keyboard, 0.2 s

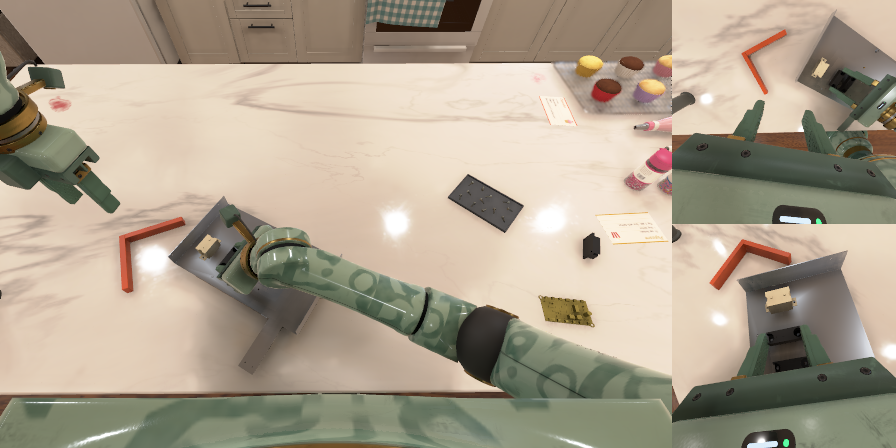R -200 541 260, -62 71 34, 47 -1 88, 45. L -353 357 266, 0 100 0, 97 0 -25, 54. Base. Head 0 58. Camera 600, 0 85 53, 100 0 0

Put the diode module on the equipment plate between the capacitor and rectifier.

R> f2 w1 k1 x10
